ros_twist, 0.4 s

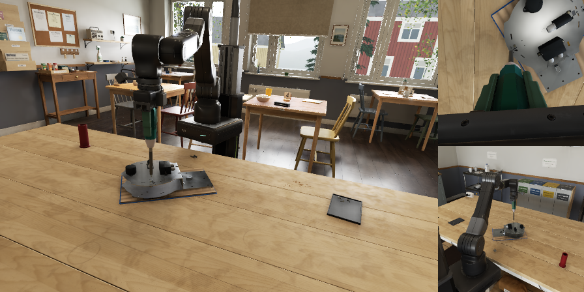R 694 244 997, 0 -2 -100, -91 -41 1, 31. Base. Camera 1214 813 1227, -80 -50 -34, -55 84 5

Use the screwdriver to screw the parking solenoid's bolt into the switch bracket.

twist: {linear: {x: -0.001, y: -0.008, z: -0.030}, angular: {x: 0.00, y: 0.00, z: 0.00}}
gripper: {position: 0.021}
cmd_vel: {linear: {x: 0.000, y: 0.000}, angular: {z: 0.000}}
